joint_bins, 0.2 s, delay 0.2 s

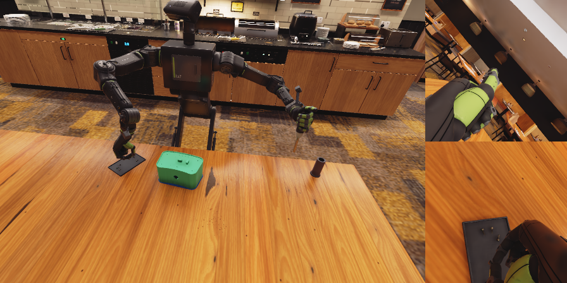R joints 91 26 -113 77 79 -78 126, 557 -175 41, -8 30 -95, 30 -90 -31, 0, tips 18 39 106, 19 52 108, 7 44 71, -10 41 62, -21 40 57. L joints -28 66 30 93 29 16 127, 495 539 309, 77 -62 13, -59 -78 -19, 0, tips 54 -100 78, 22 -45 79, 5 -41 77, -11 -40 77, -30 -50 79. Torso joints 372. Base. Camera 1303 288 748, -80 -8 -59, -13 99 5

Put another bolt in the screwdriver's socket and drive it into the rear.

129 138 131 126 148 139 93 0 128 128 128 128 128 128 128 128 128 128 128 128 128 128 128 133 129 118 144 130 133 127 0 128 128 128 128 128 128 128 128 128 128 128 128 128 128 128 124 128 128 128
